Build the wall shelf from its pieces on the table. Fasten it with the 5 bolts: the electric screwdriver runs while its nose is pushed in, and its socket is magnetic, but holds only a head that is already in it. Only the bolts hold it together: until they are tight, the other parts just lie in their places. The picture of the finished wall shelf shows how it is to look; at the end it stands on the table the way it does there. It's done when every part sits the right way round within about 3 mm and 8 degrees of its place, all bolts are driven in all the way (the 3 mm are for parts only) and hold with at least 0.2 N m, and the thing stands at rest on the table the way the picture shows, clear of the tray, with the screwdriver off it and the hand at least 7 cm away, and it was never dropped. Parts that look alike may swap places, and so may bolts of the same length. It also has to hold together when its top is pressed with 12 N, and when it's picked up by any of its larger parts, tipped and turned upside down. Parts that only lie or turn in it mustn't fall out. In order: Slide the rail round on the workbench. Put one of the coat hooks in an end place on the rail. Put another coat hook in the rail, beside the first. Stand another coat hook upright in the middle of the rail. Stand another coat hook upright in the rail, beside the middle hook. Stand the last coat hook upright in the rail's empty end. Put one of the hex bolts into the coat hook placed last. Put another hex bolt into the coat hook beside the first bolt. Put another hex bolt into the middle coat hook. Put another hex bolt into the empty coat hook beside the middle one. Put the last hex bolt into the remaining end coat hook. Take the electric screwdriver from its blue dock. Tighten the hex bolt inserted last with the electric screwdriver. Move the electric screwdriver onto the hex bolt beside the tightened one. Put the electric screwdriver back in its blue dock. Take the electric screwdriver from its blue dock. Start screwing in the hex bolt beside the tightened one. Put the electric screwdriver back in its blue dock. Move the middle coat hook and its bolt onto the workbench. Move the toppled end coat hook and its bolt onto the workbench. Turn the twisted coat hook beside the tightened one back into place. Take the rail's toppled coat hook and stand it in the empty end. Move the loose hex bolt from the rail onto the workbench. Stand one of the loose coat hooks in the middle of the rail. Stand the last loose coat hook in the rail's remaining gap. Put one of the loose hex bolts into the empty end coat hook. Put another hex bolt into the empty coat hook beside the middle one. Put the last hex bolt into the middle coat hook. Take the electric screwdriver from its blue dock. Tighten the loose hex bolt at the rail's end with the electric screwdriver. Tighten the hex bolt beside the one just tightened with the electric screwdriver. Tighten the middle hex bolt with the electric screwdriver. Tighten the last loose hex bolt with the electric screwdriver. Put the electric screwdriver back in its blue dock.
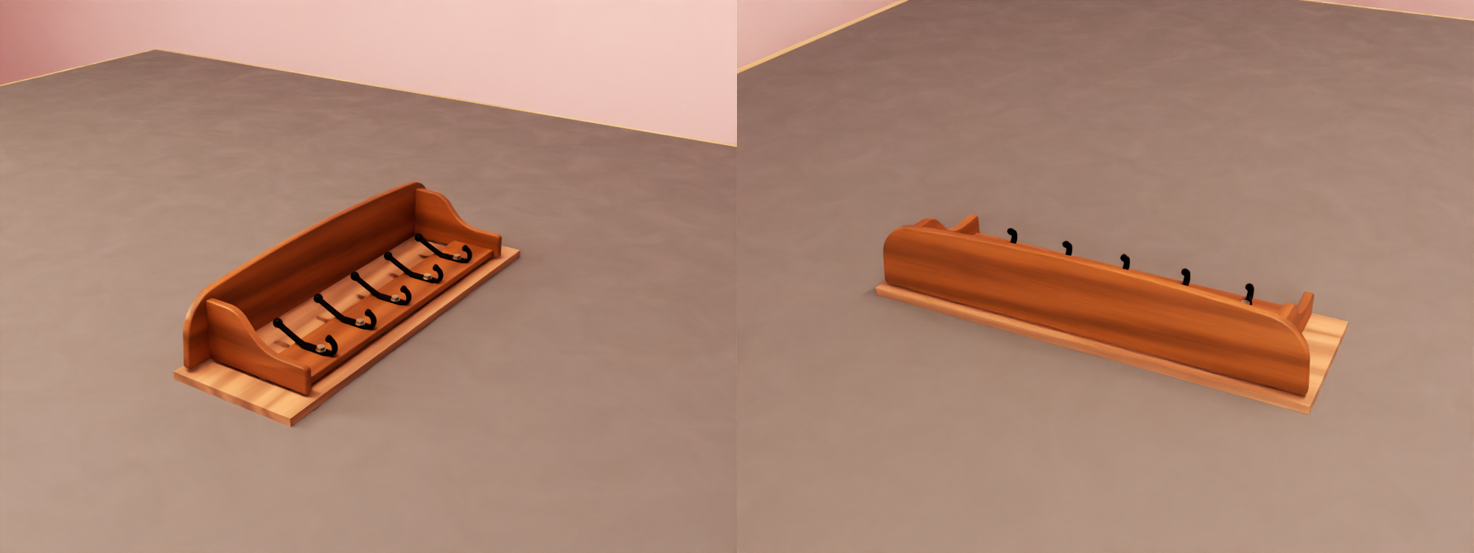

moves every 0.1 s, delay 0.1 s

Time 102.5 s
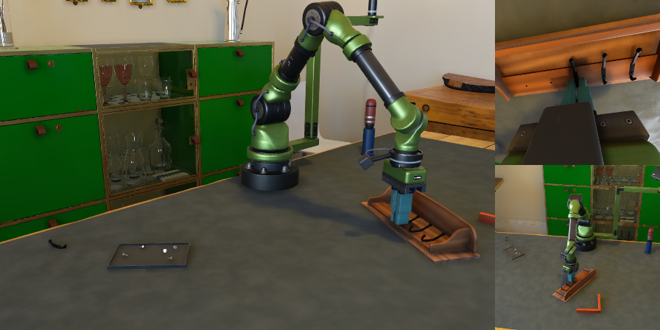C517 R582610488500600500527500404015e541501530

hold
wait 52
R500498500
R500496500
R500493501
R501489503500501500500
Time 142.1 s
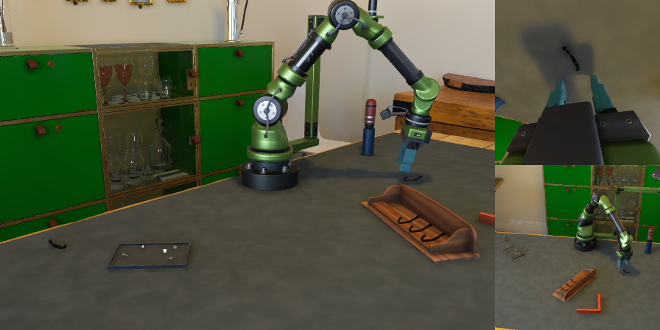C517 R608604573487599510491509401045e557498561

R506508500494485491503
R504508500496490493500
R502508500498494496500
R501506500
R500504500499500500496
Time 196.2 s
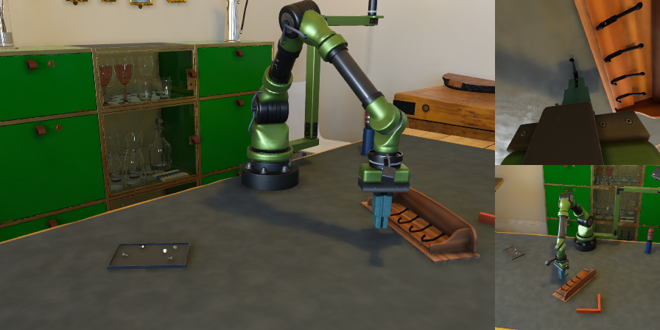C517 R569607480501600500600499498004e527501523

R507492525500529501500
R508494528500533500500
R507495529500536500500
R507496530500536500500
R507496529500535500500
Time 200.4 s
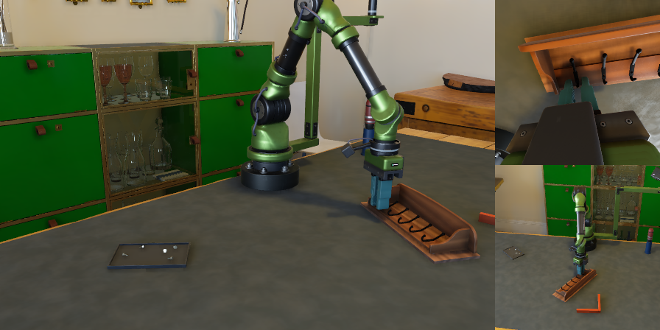C517 R576609510500600500528500404024e536492541

hold
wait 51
R500497500
R499494499
R498491499500501500500
R496488498500502500500
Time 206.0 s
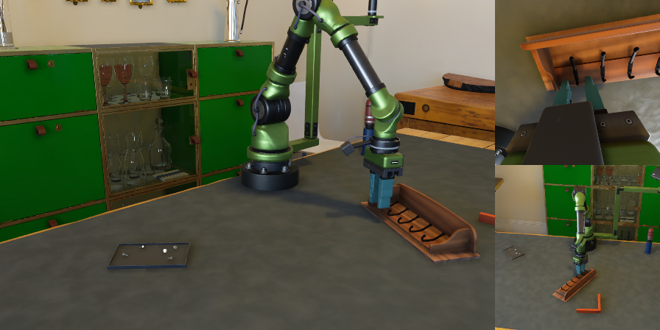C517 R576608510500600500528500404028e536492542

R491486496500503500500
R485487493500505500505
R476489489500509500500
R469492485500512500506
R462496481500514501500
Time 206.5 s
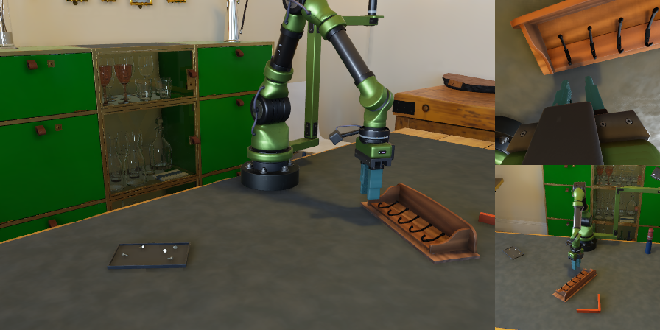C517 R567601506500600499516499401028e530489546

R457499479500516501512
R455500479500516500500
R455500478500516500508
R455500477500517500500
R455500477500517500509
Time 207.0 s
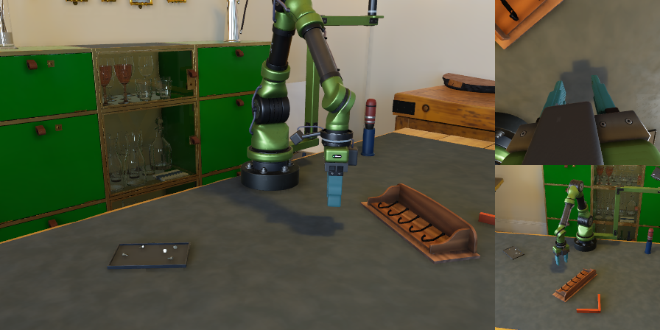C517 R544600494500600500486500401049e523487545

R455500478500517500500
R455500479500517501508
R455500479500517501500
R454501479500517500509
R453500478500516500500
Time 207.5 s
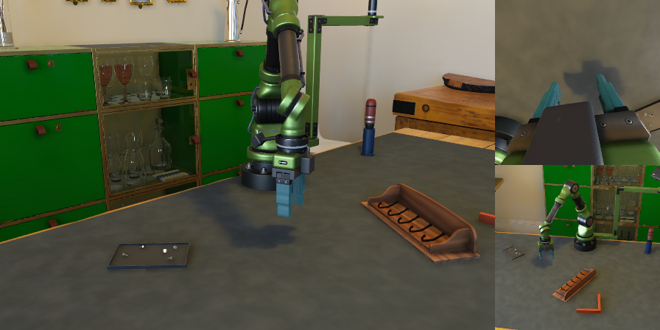C517 R518600481500600500454500411072e517489539

R454500478500516501508
R454500478499517501500
R454500479499517500506
R454500479500517500500
R455500479500517500504
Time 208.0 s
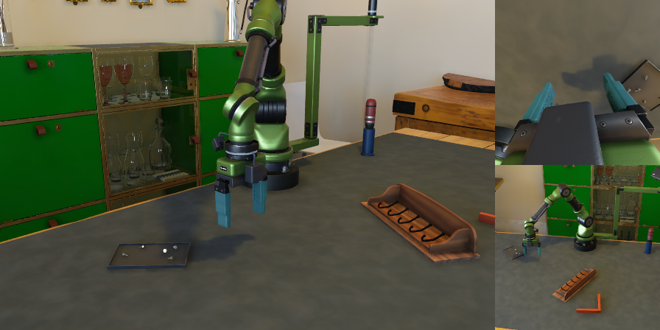C517 R492600469500600500428500431089e510494529

R455500478500516501500
R455500477500516501500
R455501478499517500500
R456501479499516500500e486524479
R458500480500515501500e490526478
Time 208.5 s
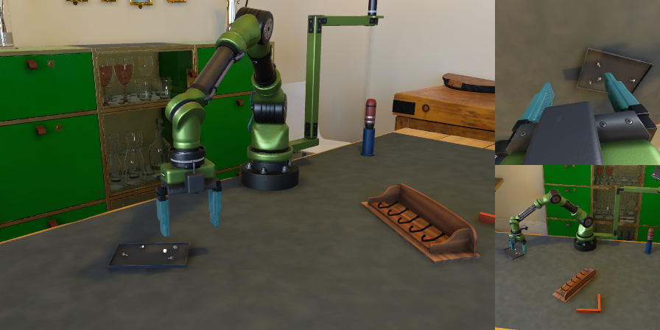C517 R470600457500600501411500454093e501505517

R465499482500513500500e492527480
R471500485499511500500
R479501489499508501500e494519488
R486500493500505501500
R493500495500503500500
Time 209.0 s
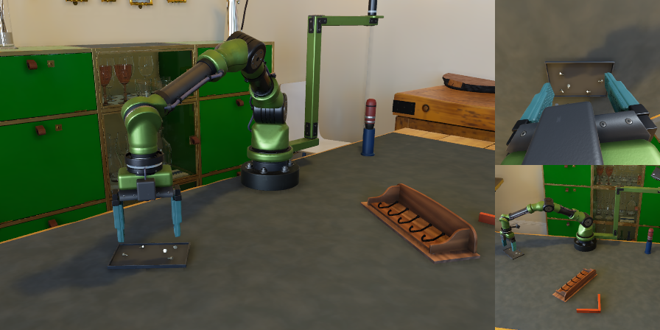C517 R451600448500600501403500477093e496518507

hold
R499500500
hold
hold
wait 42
R500498500
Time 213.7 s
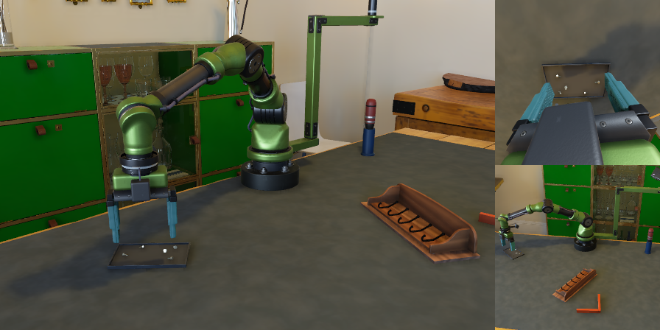C517 R450600447500600501402500479093e495520506

R500496500500502500500
R500495501499506500500
R501496502500511500500
R502496503500517500500
R502496504500523500496
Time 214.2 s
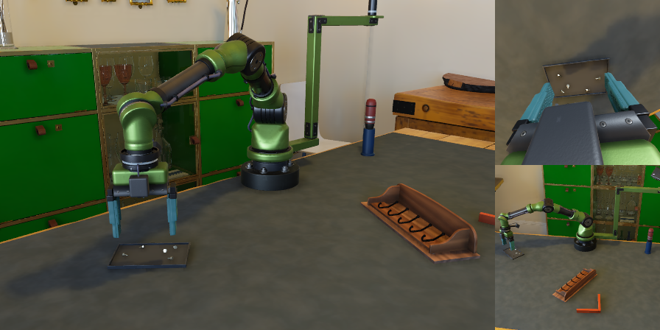C517 R450598448500600501400500491093e495519507

R502498505500529500500
R503501506500534500488
R503503507500536500500
R503504507500537500492
R503504507500538500500e514503496
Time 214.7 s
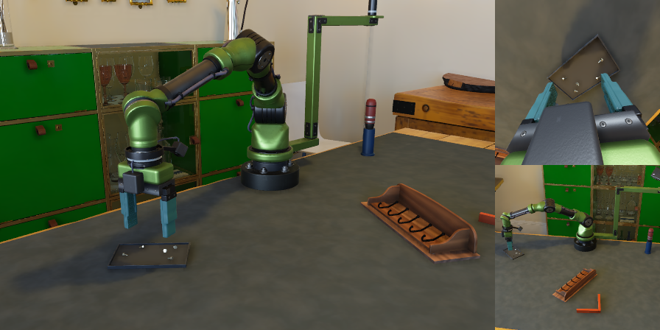C517 R452598451500600500414500550075e500518507

R503504506500538500491
R504503506500537500500
R503503507501537500491
R503504507501538500500
R503504507500538500491
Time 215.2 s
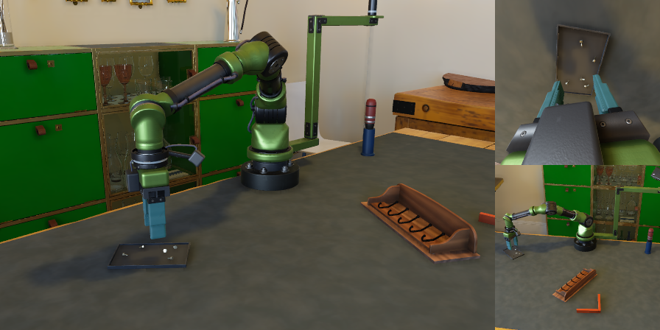C517 R453600455500600501469499595055e507519505

R503503507500537500500
R503504507500537500491
R503504507500538500500e515509495
R503504507500538500494
R503504506500537500500
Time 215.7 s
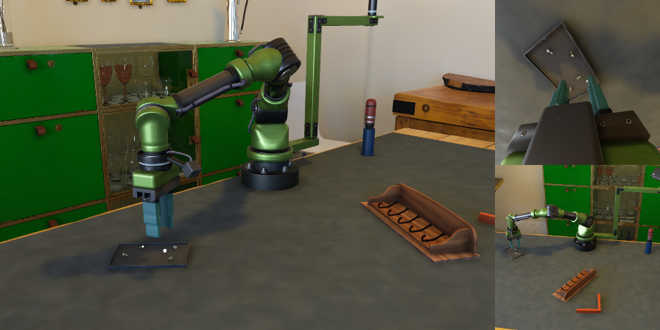C517 R455602459501600500541500591031e514523503

R503503506500537500496
R503504507501538500500
R503504507501538500500
R504504506500537501500
R503505506500535501500e513514496
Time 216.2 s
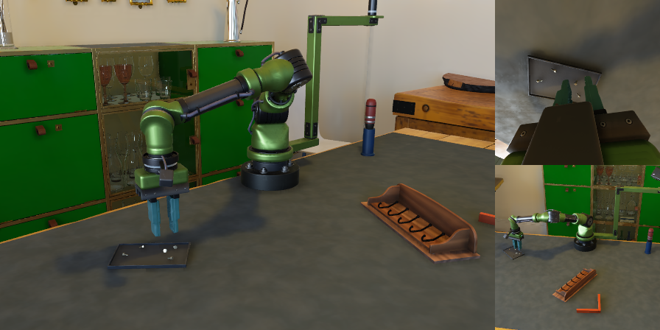C517 R457604462501600500591500541027e521528501

R503505506500531500500
R502505505500526500500
R501505503500520500500
R500505503500514500500
R501504502500507500500
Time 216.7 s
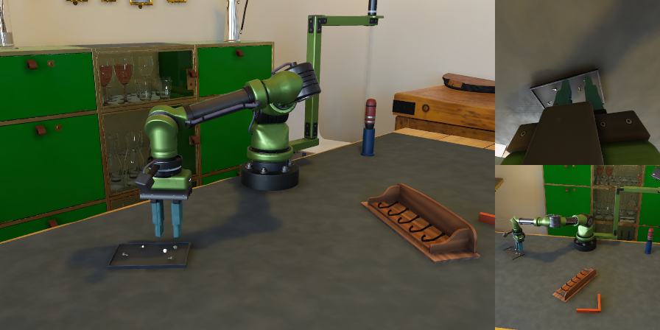C517 R458607465500600500600500491027e526534499

R501502500500502500500
R500501500500501500500
hold
hold
hold
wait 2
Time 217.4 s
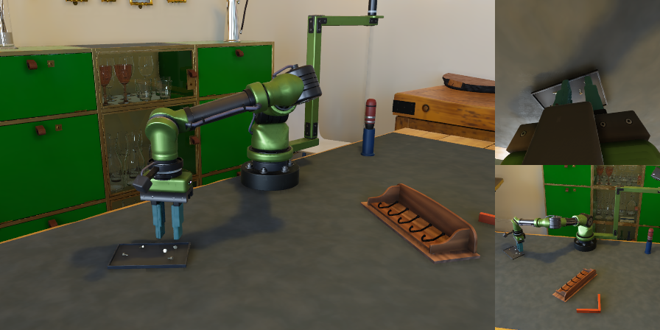C517 R458608465500600500599500487027e526535499

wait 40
R500500499500500500490
R499500495500499500500
R499501491500498500485
R498503486500498500500
R497504482500498500500
R498505484500498500500
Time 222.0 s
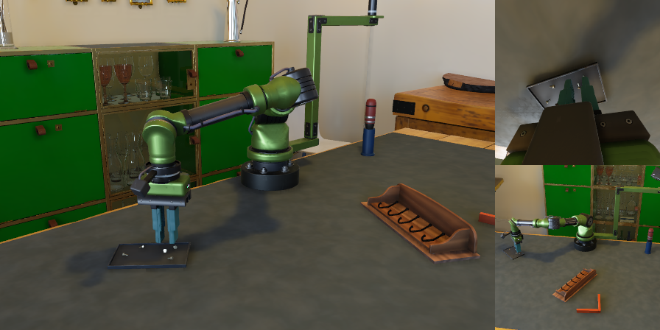C517 R457609461500600500599500489017e524537498

R499506488
R499506494
R500505498
R500504500
R500504500500499500500
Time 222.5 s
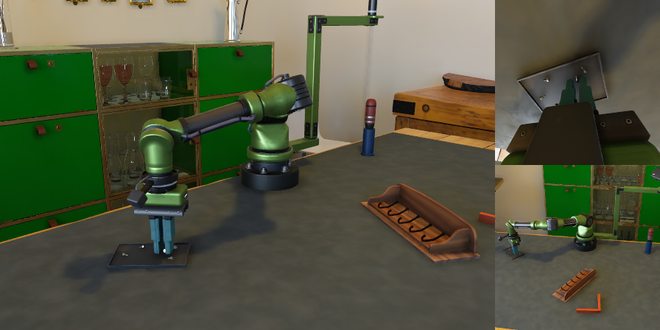C517 R457612456500600500600500491012e521540497

R500503500
R500502500
hold
hold
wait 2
Re493483504
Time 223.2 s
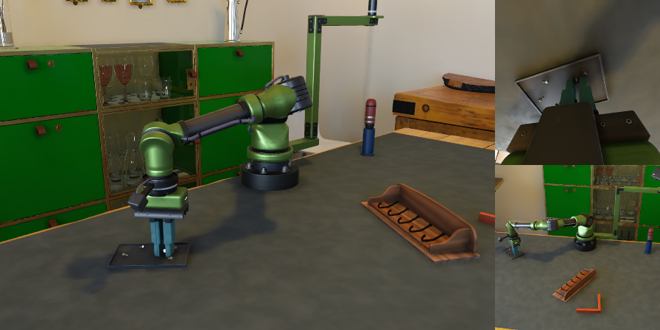C517 R457613456500600500600500492012e521541496

hold
hold
hold
R500500500500500500495
hold
hold
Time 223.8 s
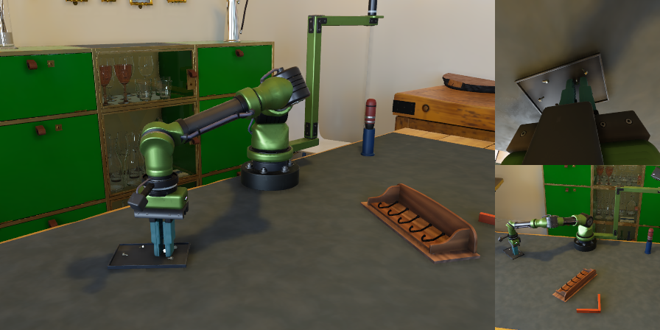C517 R457613456500600500600500492012e520537497

hold
hold
hold
R500500500500500500497
hold
hold
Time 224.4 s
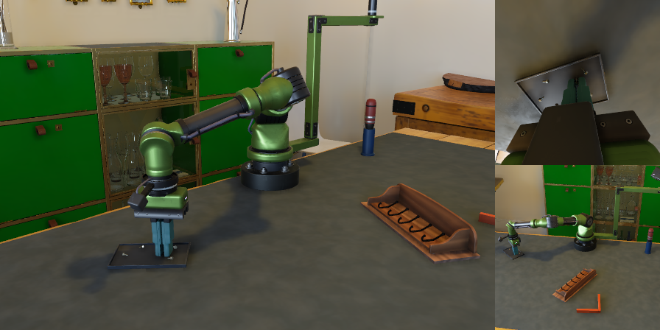C517 R457613456500600500600500492006e520537497

hold
hold
Re496492502
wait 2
R500499500
R499498500
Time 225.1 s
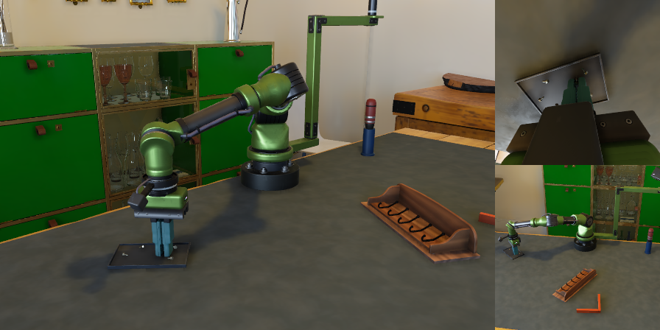C517 R457613456500600500600500492006e519535498

R498498501
R497499502
R498500502
R498501501
R499502501500500500507
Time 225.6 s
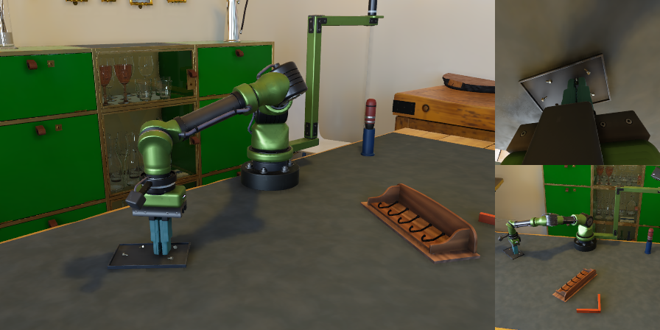C517 R456612456500600500600500491006e518534498

hold
R500501500
hold
hold
hold
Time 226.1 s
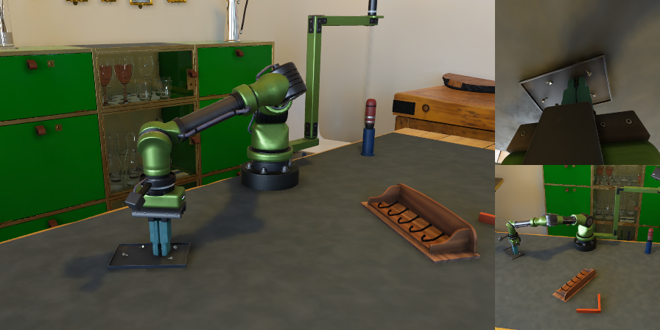C517 R455613457500600500600500491008e518534498

hold
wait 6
Re492486505
hold
hold
R500500500
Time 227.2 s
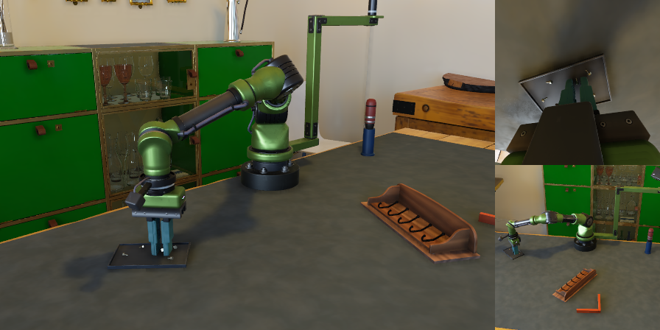C517 R455613457500600500600500491013e516531499

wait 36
R500499500
R500498500500500500503
R500496503
R501494506500500500507
R501493510
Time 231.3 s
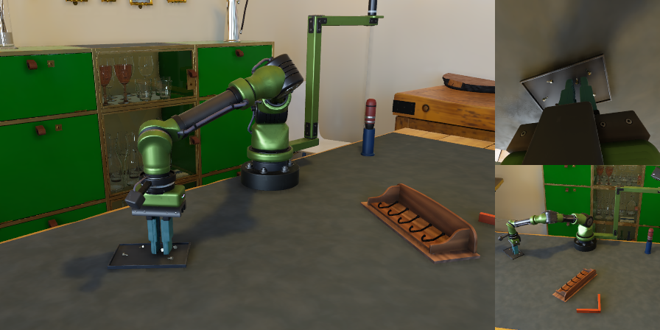C517 R455612457500600500600500491015e516530499

R501493512500500500505
R502493514
R502494514
R501497511
R501498508
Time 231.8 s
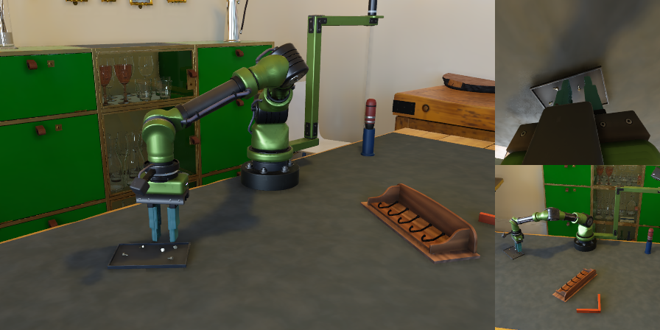C517 R456608464500600500600500491025e519525502

hold
R500500501
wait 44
R500500500500500500494
R500500498
R500500495500500500488
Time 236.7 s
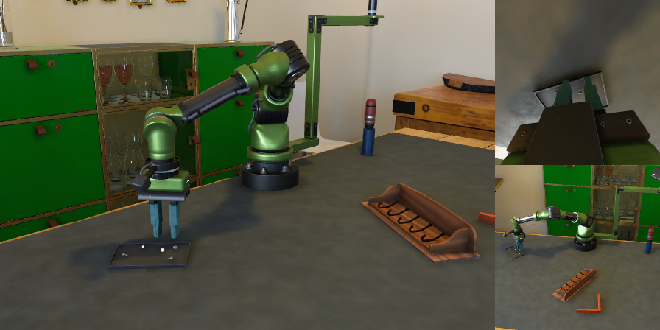C517 R456608466500600500600500491025e519524503

R499501490
R498502486
R498503484
R498504483
R498505486
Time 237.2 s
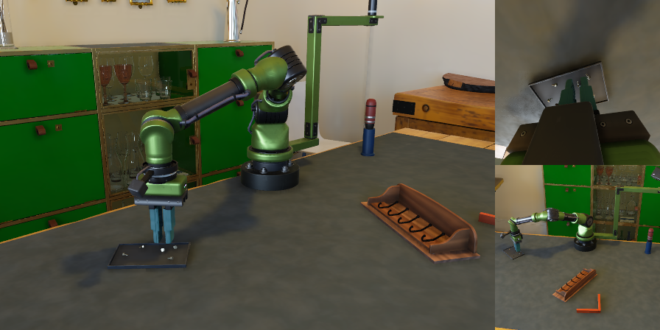C517 R456609460500600500600500491013e517527501

R499505490
R499505494499499500500
R500505497
R500505499
R500504500
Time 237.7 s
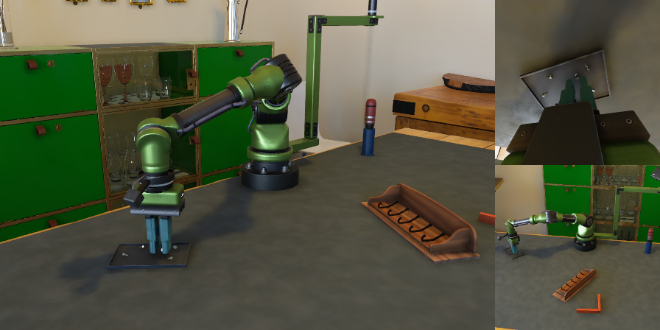C517 R455612455500600500600500492013e515531499

R500503500
R500502501
hold
R500501500
hold
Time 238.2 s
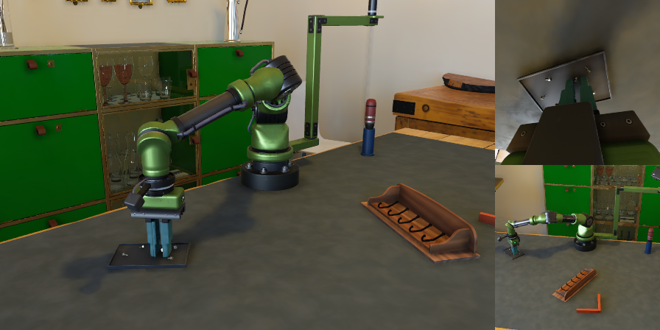C517 R455613455500600499600500492013e515531499

hold
Re495494503
hold
hold
hold
R500500500500500500493
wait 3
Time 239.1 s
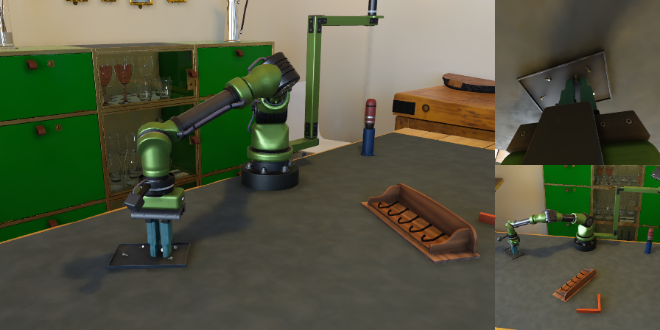C517 R455613455500600500600500492013e514530499

hold
hold
hold
R500500500500500500497
hold
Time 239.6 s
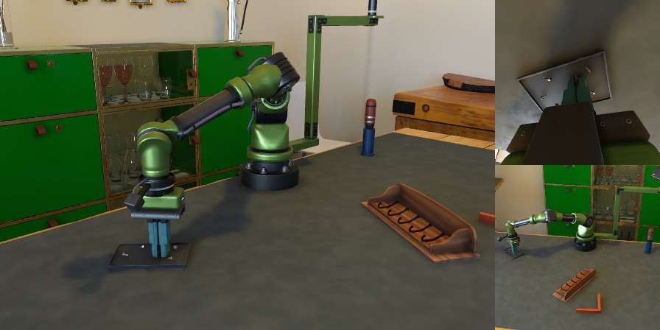C517 R455613455500600500600500492006e514530500

hold
hold
Re497497501
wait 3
R500499500
R500497500
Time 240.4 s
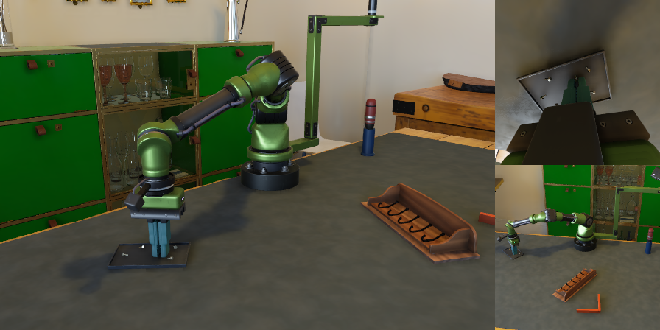C517 R455613455500600500600500492006e513529500

R501495500
R504492501500499499500
R508490504500497497500
R514489508500494496500
R521490511500492494500
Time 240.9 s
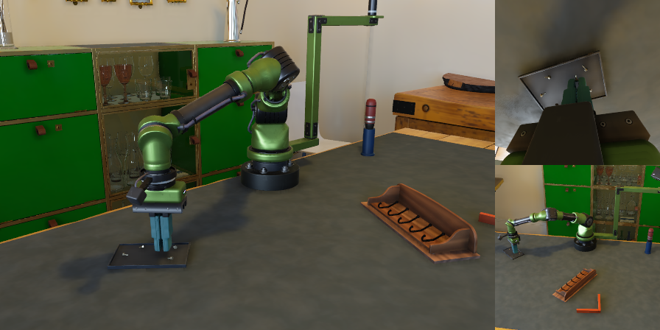C517 R457610456502600499600498494006e514526501

R529491515499489491500
R536493518498486489500
R541495520498484488500
R545497521498483487500
R547498521497483486500
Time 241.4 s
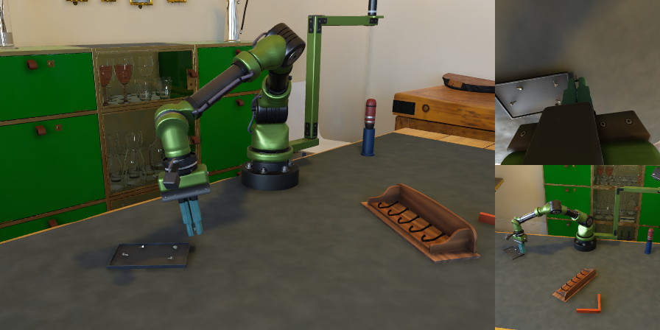C517 R474605465519598499597481518006e517514509

R546498521496483486500
R546498520495483486500
R547498520495483487500
R547497520495483487500
R546497520494483486500
